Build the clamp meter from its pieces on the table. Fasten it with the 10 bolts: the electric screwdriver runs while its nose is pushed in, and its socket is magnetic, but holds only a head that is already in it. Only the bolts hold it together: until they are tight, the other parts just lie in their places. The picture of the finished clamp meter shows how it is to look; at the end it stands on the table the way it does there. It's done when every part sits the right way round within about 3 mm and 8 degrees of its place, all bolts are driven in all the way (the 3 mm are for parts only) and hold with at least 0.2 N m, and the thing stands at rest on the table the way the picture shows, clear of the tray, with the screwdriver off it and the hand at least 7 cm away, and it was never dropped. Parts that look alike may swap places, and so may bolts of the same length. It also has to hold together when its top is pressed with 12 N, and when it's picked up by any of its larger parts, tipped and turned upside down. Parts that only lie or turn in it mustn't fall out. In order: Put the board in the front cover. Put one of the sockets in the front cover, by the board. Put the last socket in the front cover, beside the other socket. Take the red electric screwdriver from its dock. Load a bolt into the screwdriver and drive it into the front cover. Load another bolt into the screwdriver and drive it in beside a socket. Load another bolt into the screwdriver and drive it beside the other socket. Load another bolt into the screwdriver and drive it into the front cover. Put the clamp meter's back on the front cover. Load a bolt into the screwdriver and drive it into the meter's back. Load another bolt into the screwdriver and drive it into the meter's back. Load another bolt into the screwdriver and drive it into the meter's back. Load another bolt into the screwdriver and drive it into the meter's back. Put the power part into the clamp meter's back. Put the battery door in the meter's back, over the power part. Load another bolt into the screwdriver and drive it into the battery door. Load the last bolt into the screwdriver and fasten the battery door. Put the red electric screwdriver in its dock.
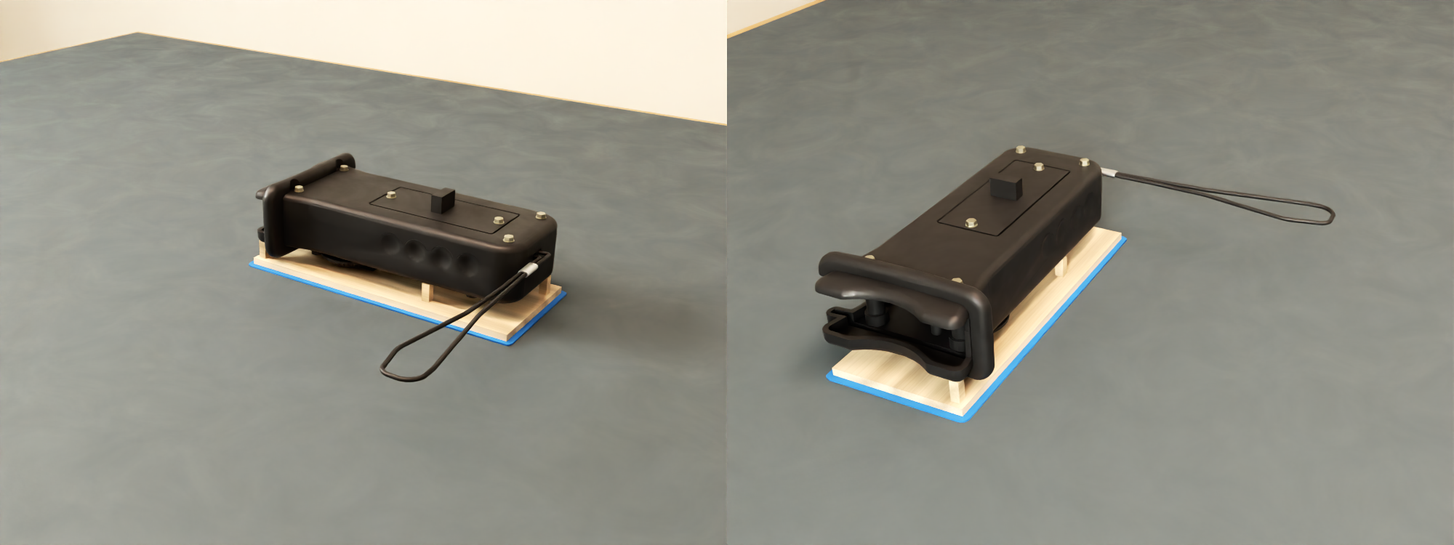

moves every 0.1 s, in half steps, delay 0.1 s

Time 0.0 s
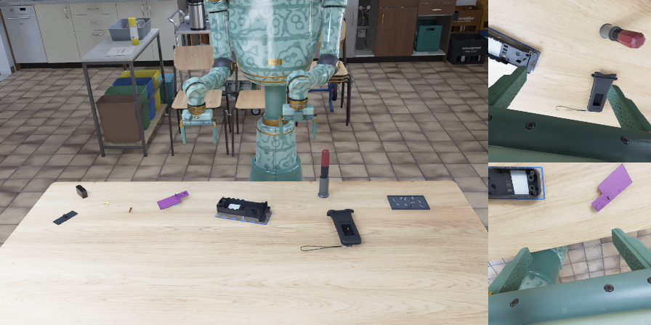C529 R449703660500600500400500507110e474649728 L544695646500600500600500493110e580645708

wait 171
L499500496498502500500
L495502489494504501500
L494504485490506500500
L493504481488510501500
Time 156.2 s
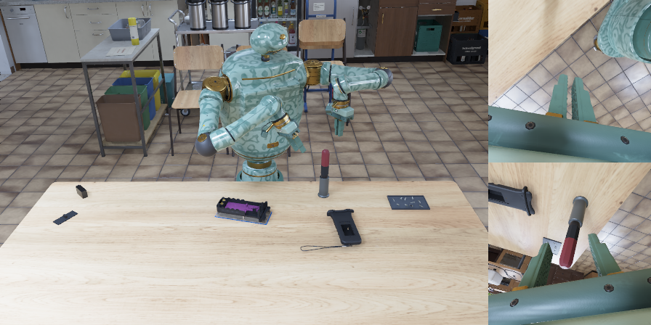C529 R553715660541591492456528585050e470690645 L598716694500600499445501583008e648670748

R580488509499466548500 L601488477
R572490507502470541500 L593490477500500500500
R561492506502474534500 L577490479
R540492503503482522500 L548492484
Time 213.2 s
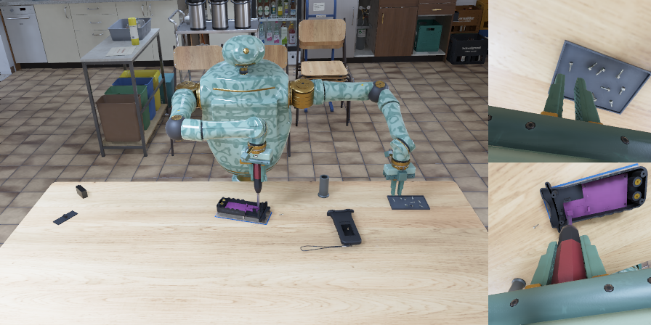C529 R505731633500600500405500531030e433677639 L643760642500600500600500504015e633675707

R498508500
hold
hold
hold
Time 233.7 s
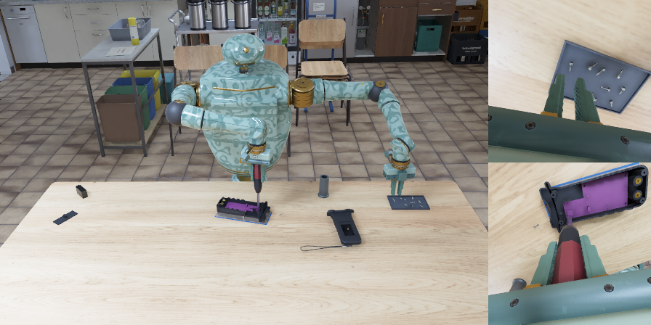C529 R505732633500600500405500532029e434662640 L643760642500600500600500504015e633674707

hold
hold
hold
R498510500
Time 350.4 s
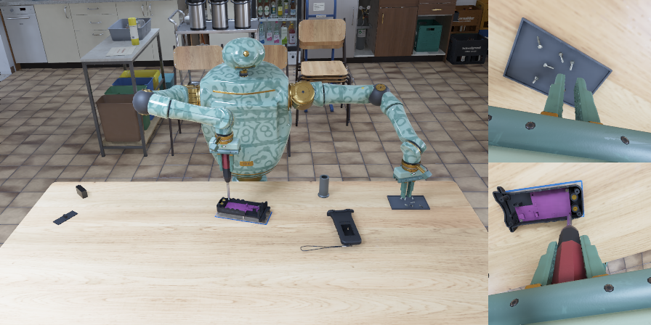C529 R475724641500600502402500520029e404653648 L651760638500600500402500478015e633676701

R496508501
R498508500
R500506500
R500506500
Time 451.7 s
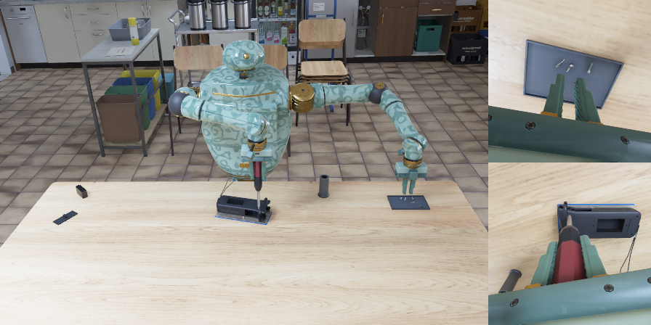C529 R505720618500600502400500508029e437654642 L655760644500600500600500493015e633676707

R496498499
R498498499
R500498498
hold
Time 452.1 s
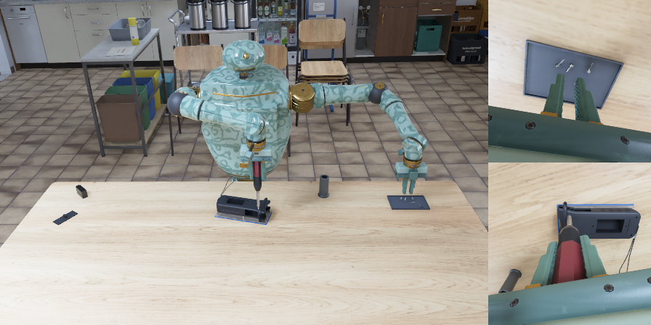C529 R504720617500600503400500508029e437654641 L655760644500600500600500493015e633676707

R502498501
hold
hold
R499498502
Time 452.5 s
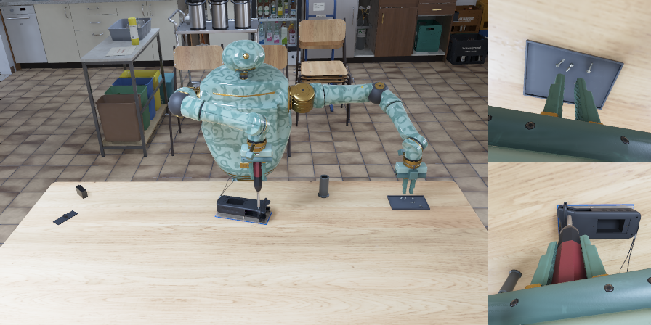C529 R504721617500600503400500508029e438654641 L655760644500600500600500493015e633676707

R499500502
R500504500
R500504500
R499504502
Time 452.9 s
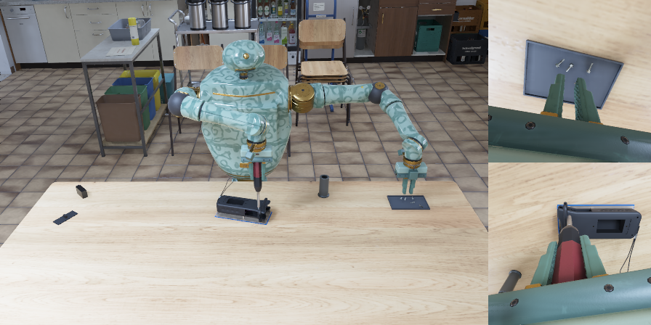C529 R504722617500600503400500508029e438655641 L655760644500600500600500493015e633676707

hold
hold
R500498502
hold
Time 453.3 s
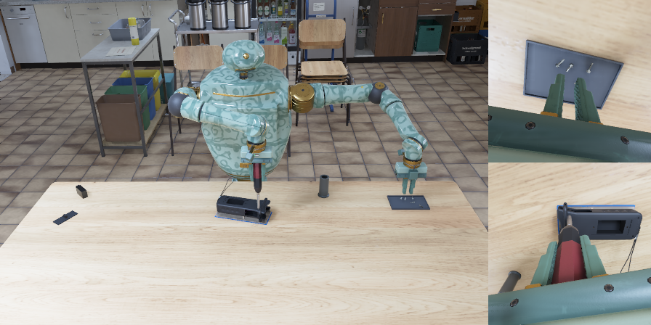C529 R504722617500600502400500508029e437655641 L655760644500600500600500493015e633676707

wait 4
R500500502
R500504502
hold
hold
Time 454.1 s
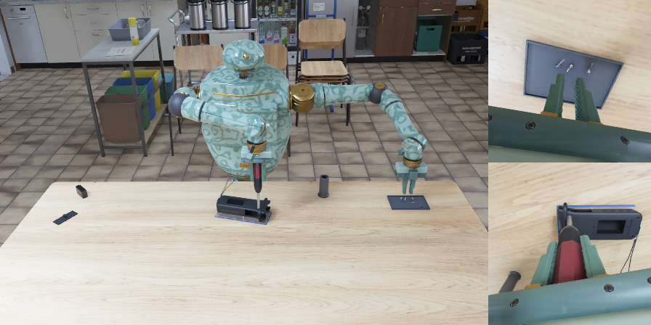C529 R504722617500600502400500508029e438655641 L655760644500600500600500493015e633676707

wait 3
R499506502
hold
R500506502
R500506502
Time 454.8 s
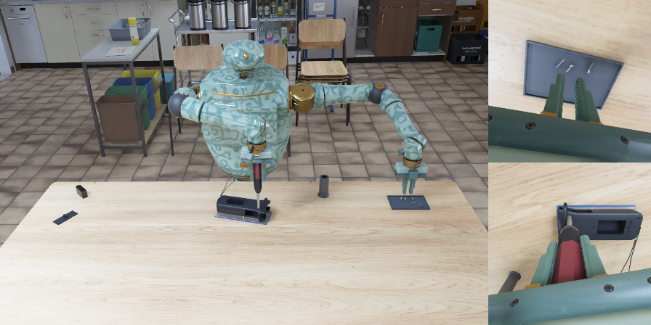C529 R504723618500600502400500508029e438655641 L655760644500600500600500493015e633676707

hold
R499506502
hold
R500508502
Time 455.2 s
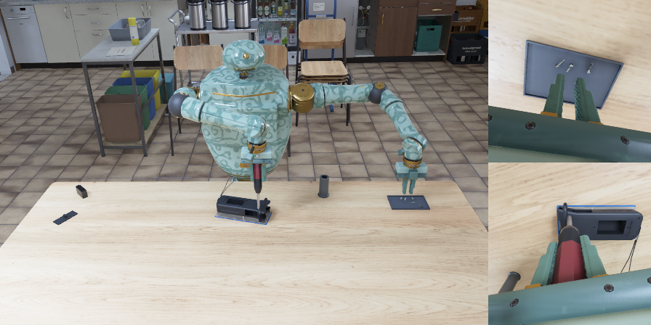C529 R504723618500600502400500508029e437655641 L655760644500600500600500493015e633676707

hold
hold
hold
hold
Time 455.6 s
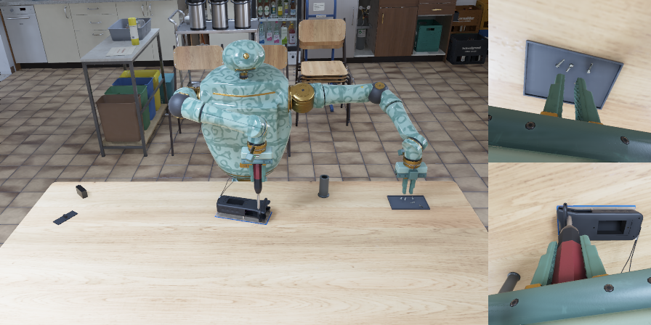C529 R504723618500600502400500508029e438655641 L655760644500600500600500493015e633676707

R498508500
hold
hold
R500506502
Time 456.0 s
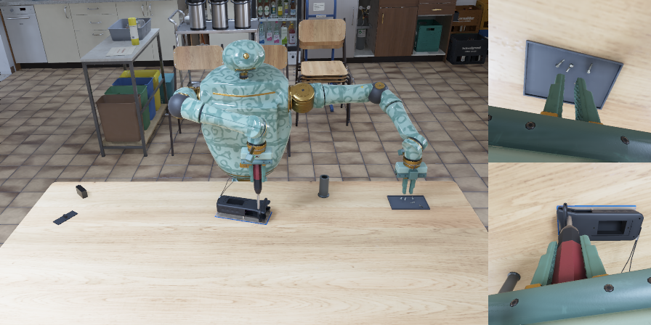C529 R504723617500600502400500508029e437656641 L655760644500600500600500493015e633676707

hold
R500508502
hold
hold
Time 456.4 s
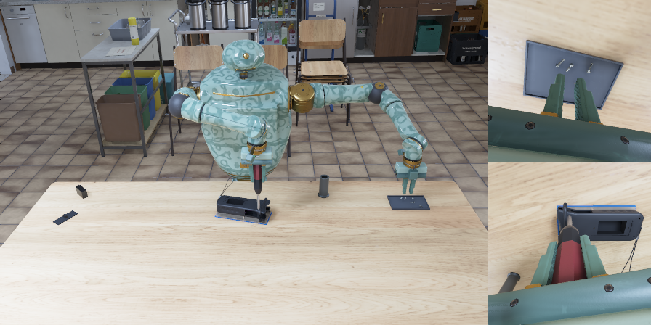C529 R504724618500600502400500508029e438656641 L655760644500600500600500493015e633676707

hold
hold
hold
R499508502
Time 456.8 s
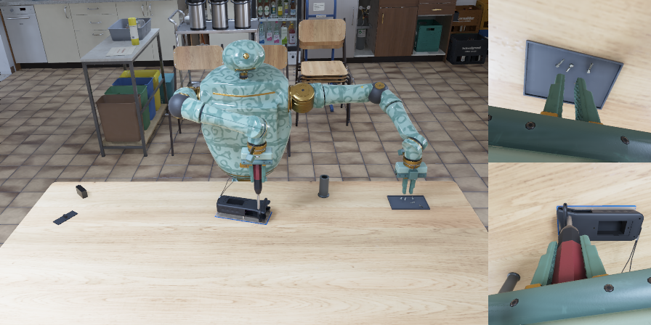C529 R504724618500600502400500508029e438656641 L655760644500600500600500493015e633676707

hold
hold
hold
hold
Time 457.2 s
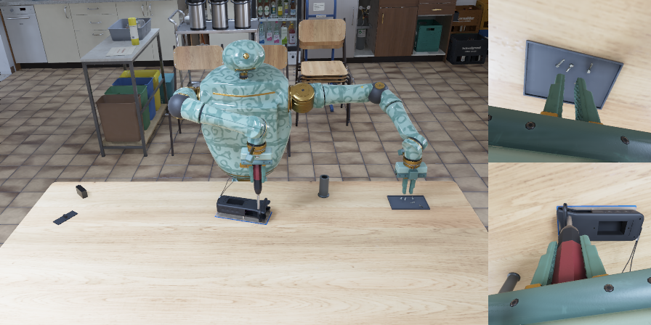C529 R504724618500600502400500508029e437656641 L655760644500600500600500493015e633676707

hold
R500508502
hold
hold
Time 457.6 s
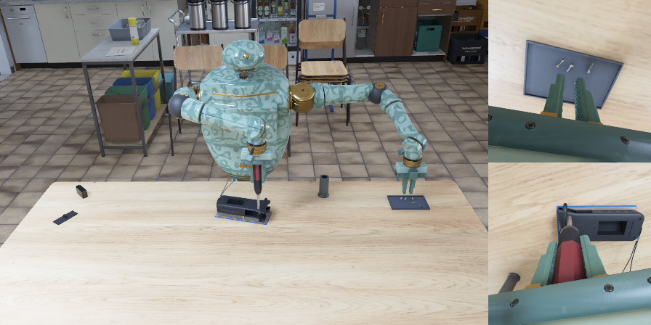C529 R504724618500600502400500508029e438656641 L655760644500600500600500493015e633676707

hold
hold
hold
hold
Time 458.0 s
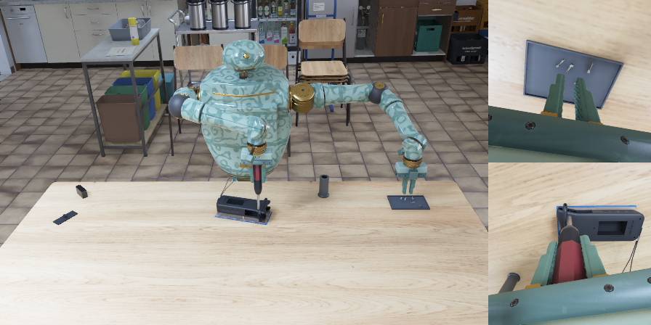C529 R504724618500600502400500508029e438656641 L655760644500600500600500493015e633676707

R500508502
hold
hold
hold
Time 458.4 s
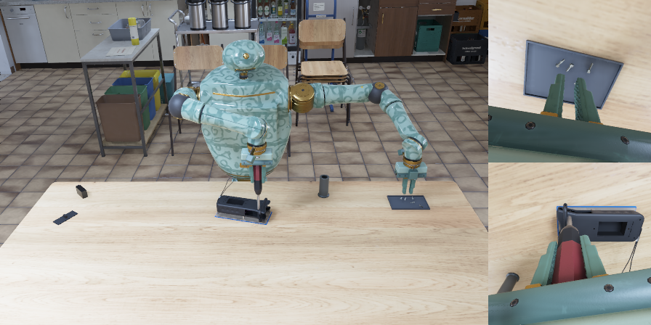C529 R504724618500600502400500508029e438656641 L655760644500600500600500493015e633676707

hold
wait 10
L500500500500502500494
R499504502500496500500 L498504500500510500500
R499500502500492500500 L498510500500520500500
